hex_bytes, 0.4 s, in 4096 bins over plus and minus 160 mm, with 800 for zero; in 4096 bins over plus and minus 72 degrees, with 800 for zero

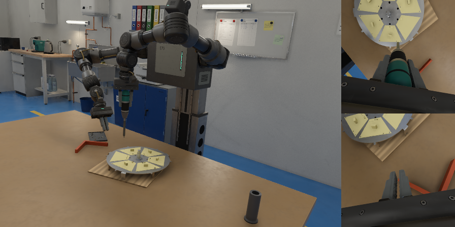R -312 493 1400, 36 77 -53, -83 1 -56, 7. L -191 315 1262, -1 100 0, -96 -1 -27, 36. Base. Camera 1353, 2 26 96, 100 -7 0

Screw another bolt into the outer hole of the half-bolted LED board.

3DD7E364E8144F77C8EC19C160794E7FA80C8CBFFF800800800
